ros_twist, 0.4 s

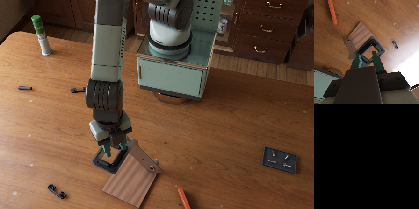R 482 -68 232, 0 0 -100, 71 -70 0, 35. Camera 923 170 1002, -62 -16 -77, -26 96 1

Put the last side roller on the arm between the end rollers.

twist: {linear: {x: -0.008, y: -0.026, z: 0.007}, angular: {x: 0.00, y: 0.00, z: -1.04}}
gripper: {position: 0.023}
